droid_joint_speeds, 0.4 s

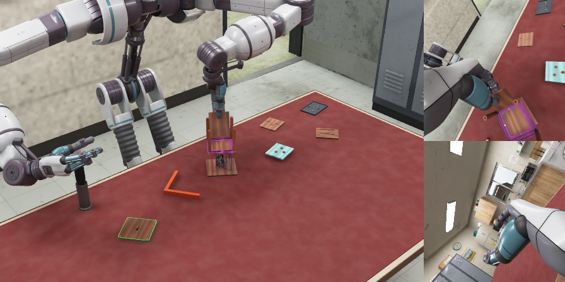R joints -17 83 6 92 -140 -62 -53, 571 -533 320, 19 95 25, 96 -24 16, 53, tips 21 8 153, 22 108 155, 8 54 93. L joints 112 32 -102 125 98 -90 -122, 471 38 195, 27 -18 -95, 77 -54 32, 0, tips 22 -48 153, 34 -69 155, 9 -69 154. Torso joints 486. Base. Camera 1909 -1136 1180, -67 53 -51, 63 78 -2

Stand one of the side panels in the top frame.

[0.00, 0.00, 0.00, 0.00, 0.00, 0.00, 0.00, 0.55, 0.000, 0.000, 0.000, 0.000, 0.000, 0.000, 0.000, 0.000, 0.000, -0.02, -0.01, -0.01, -0.03, -0.02, 0.01, -0.01, 1.00, 0.000, 0.000, 0.000, 0.000, 0.000, 0.000, 0.000, 0.000, 0.000, 0.000, 0.000, 0.000, 0.000]
